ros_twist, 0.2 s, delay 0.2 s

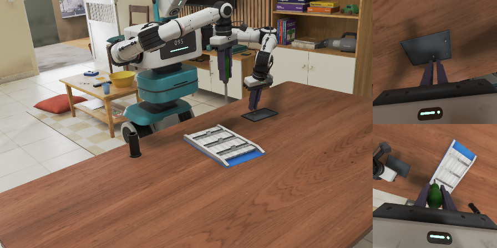R 422 10 258, 1 0 -100, 21 -98 0, 35. L 349 253 37, -30 7 -95, -21 -98 0, 11. Base. Camera 1553 -1097 722, -73 57 -39, 64 77 -7

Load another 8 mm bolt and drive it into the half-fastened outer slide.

right_twist: {linear: {x: 0.000, y: 0.000, z: 0.000}, angular: {x: 0.00, y: 0.00, z: 0.00}}
right_gripper: {position: 0.000}
left_twist: {linear: {x: -0.005, y: 0.003, z: -0.031}, angular: {x: 0.00, y: 0.00, z: 0.00}}
left_gripper: {position: 0.011}
cmd_vel: {linear: {x: 0.000, y: 0.000}, angular: {z: 0.00}}
